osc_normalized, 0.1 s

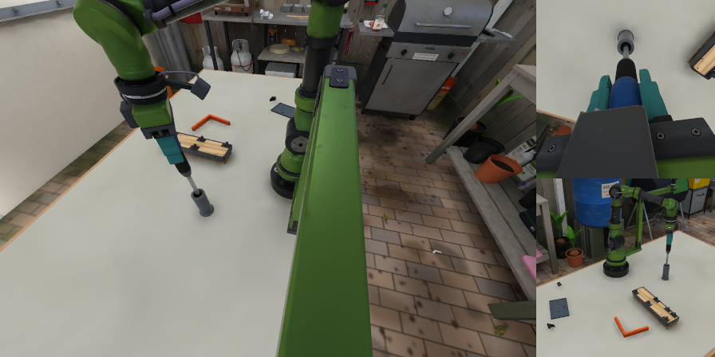R 263 191 269, 5 3 -100, 59 -81 0, 35. Camera -3 427 540, 14 -60 -78, -97 -23 0

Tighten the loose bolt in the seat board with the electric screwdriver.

[0.034, -0.060, 0.035, 0.000, 0.000, 0.000, 1.00]
